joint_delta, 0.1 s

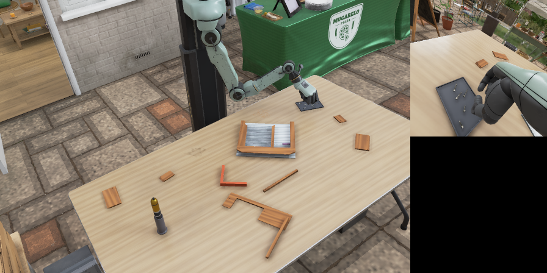R joints -65 13 110 -18 -90 44, 360 490 50, -8 17 -98, 95 33 -2, 4, tips 22 40 128, 24 73 131, 8 52 89, -14 49 80. Torso joints 554. Base. Camera 1882 -682 1331, -74 24 -63, 37 92 -10

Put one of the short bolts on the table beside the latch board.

R449505488408441640501t500500500i500500500m500500500r500500500 B500500500
